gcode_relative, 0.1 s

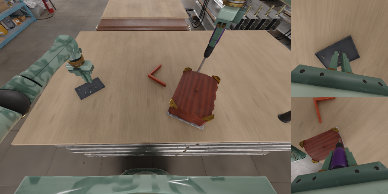R 616 -280 271, 0 -1 -100, 82 -57 0, 34. L 606 324 46, 0 0 -100, -3 -100 0, 12. Base. Head 0 56. Camera 169 0 526, 56 0 -83, 0 -100 0

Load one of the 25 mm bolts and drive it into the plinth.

T1 G91 G1 X0.0 Y0.0 Z-2.9 A0.0 B0.0 C0.0 S24.4
